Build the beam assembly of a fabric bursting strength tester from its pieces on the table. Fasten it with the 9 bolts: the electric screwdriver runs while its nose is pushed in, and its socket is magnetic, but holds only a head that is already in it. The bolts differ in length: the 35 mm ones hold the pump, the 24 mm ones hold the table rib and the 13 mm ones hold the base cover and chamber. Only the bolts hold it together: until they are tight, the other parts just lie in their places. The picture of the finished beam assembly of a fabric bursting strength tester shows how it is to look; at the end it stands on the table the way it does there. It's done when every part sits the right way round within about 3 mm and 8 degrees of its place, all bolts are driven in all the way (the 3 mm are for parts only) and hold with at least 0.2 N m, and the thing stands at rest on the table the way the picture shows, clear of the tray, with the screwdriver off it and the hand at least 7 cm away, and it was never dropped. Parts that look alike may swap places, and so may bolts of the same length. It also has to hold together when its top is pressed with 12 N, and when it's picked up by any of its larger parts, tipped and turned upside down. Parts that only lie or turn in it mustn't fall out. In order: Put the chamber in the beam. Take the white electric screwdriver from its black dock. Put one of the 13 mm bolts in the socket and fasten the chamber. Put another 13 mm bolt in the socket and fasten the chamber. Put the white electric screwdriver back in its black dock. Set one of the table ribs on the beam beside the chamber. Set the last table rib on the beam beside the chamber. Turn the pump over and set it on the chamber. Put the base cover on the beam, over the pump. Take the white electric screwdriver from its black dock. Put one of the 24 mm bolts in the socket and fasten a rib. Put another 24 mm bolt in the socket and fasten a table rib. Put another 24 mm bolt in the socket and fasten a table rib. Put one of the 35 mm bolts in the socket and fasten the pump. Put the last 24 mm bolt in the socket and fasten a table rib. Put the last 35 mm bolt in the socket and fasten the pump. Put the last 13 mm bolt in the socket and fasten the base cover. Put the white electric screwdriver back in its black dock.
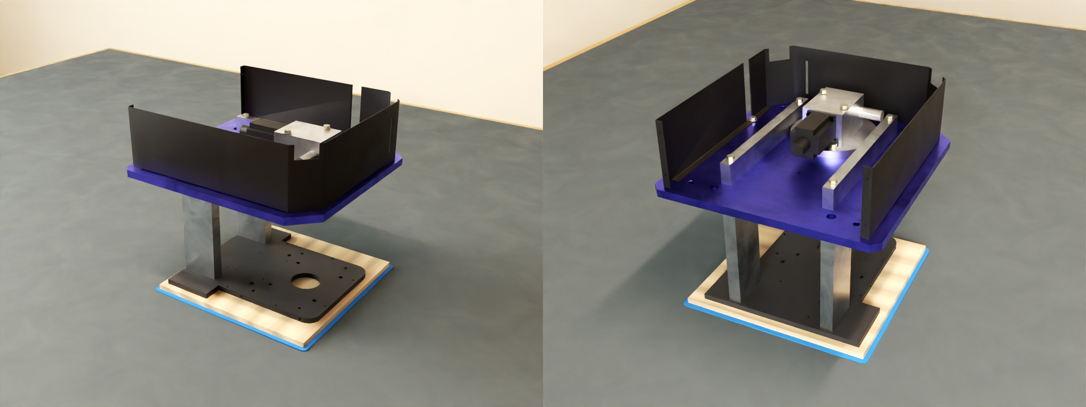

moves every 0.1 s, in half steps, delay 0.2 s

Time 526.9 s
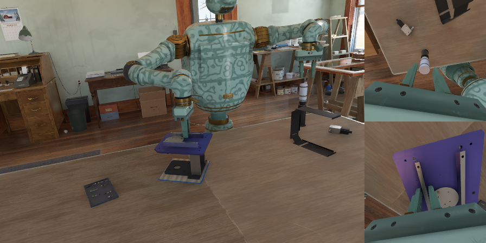C520 R495601485500600500471500404018e442540534 L647572558499600500401499510039e685516621

R500468504 L548550458500468500500
R498458508 L554562452498462500500
R496452518 L556566450498458498500
R496448528 L558564452498458498500
R496448538 L556564450498458500500
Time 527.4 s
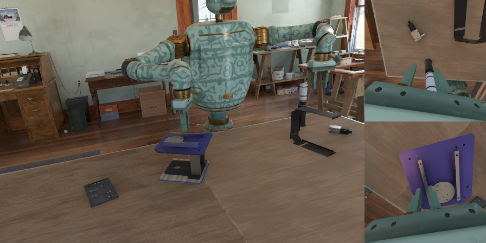C520 R495592487500600500471500404018e439536535 L659586547499600501402499480044e684520614

R496450550 L554566450498458500500
R494452558 L552572454498458498500
R494456562 L550574458498458498500
R492460566 L544578462498460498500
R490464566 L534578468498464498500e482530456
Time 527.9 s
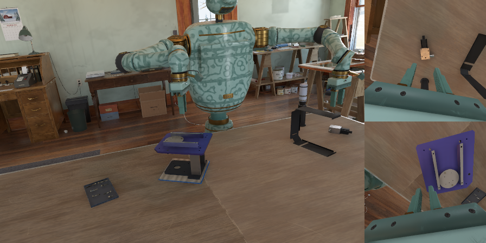C520 R494578501500600499471499404018e432529541 L674605534499600501417499444044e681526602

R490468564 L522572478498470498500
R492474556 L514558488498478498500
R494482540 L508540496498486498500
R496488526 L504524498
R498492514 L500510498
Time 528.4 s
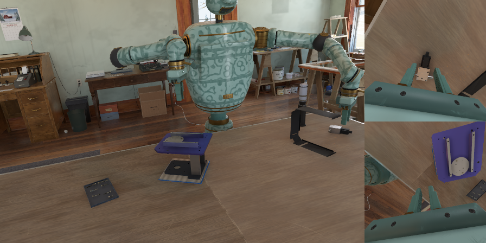C520 R492570516500600500471500404018e426524548 L680623529499600501434500425044e677534593

hold
hold
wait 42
L500500502
L500504500
L502508498
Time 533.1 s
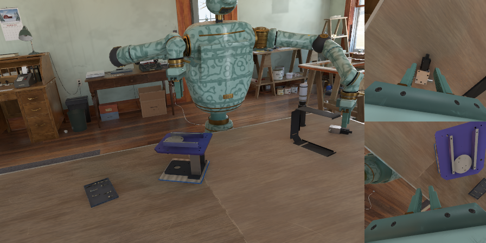C520 R491570517500600500471500404018e426524549 L680624528500600500434500425044e677535593

L502514498
L502522500
L500524502
L500522500
L500518500
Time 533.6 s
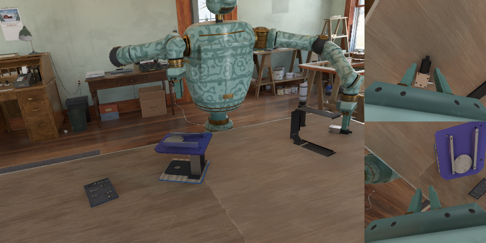C520 R491570517500600500471500404018e426524549 L681628528500600500434500425044e675537591

L502512500
L500508500
L500506500
L502504500
L502504500
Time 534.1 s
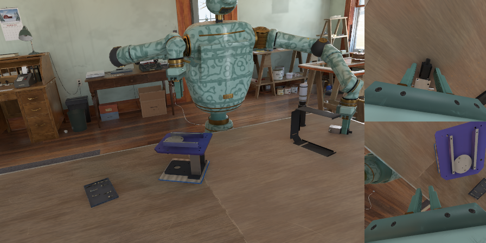C520 R491570517500600500471500404018e426524549 L681633528500600500434500425044e674540590

hold
hold
L498498500498500500460
L500498500498500500460
L500498502500500500461
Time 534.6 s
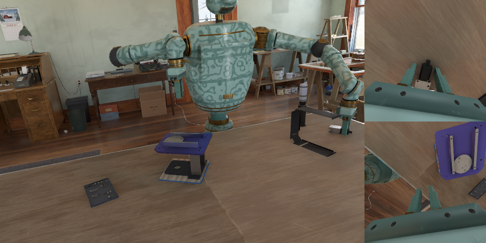C520 R491570517500600500471500404018e426524549 L681633528500600500434500425044e674540590

hold
hold
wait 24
L500498500
R504500502500498496500 L500494500
R514498502502496492505 L500488500
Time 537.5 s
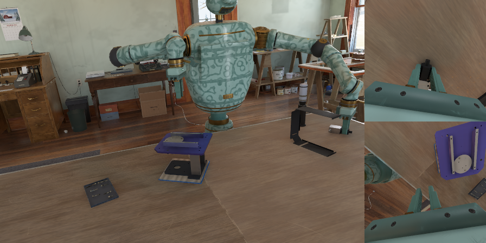C520 R491570517501600500471500404018e426524549 L681633528500600500434500425024e674540590

R528496504504494482500 L498478500500502502500
R542494506506490474503 L494464500500504504500
R554494506506488466500 L484450500498512508500
R562496506508486460507 L472440500494520514500
R564494508508486458500 L454434500490530522500e516470530
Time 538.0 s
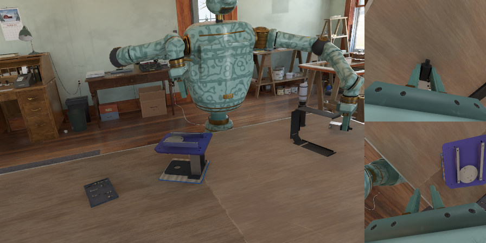C520 R501569518519598505479509403026e426525549 L679626528497600499431497428024e676536593

R566492510506486456507 L440430498488540528500
R564492510504486456500 L426430500484546530500
R562494506504488454508 L414432500480546532500
R564490506502488454500 L410434500476546532500
R564488508500488454504 L406436500474546532500
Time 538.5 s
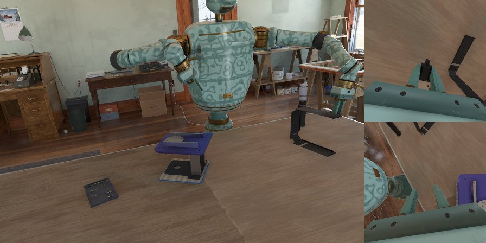C520 R518567520554583516498520402048e426529549 L662608527471595491414470460024e681531602

R562486508500490456500 L408438502470544530500
R562488508500492454500 L406438504468544530500
R562488508500492454500 L406438502466542528500
R560486508500492454500 L406438500462540528500
R560486508498494454500 L408438498460536528500e502506506
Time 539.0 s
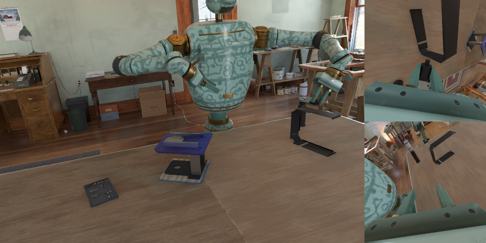C520 R537564522583550523518516403052e428536548 L634589528440578482420442514024e682531607

R560486508498496454505e522552492 L406440500458534526500
R558486508498496454500 L408440500454532526500
R558486510496496456497 L408442500452530526500
R554488510498498462500e544580504 L408446502452526524500
R548490510498500470500e544578512 L408446502450524524500
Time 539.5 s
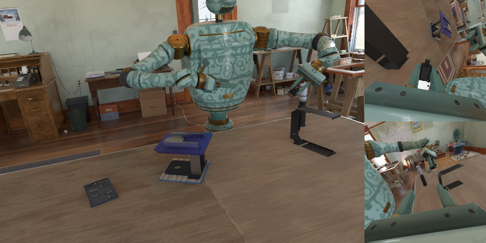C520 R553560524595513527527504404054e436552545 L609573527418552476445442561024e682535608

R538496510498500480500 L408444502448520524500
R526498510500500488500e526538506 L410446502448518524500
R516498506 L412446504446514524500
R508498502 L410444504444512522500
R502498502 L418448504450508520500
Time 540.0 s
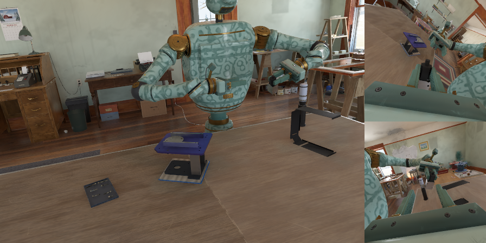C520 R561559526596500527527500404054e445566547 L587560528407524473466468589024e678546604

L430456502456504518500
L446466502466502516500
L464478502478502510500
L482488500
L494494500496500502500
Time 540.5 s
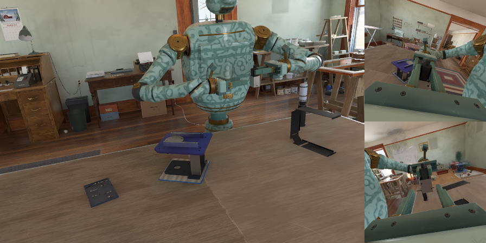C520 R561559526596500527527500404054e445566547 L570550528404501473473499596024e670559598

hold
hold
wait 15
R506498502
R512498504
R520498506
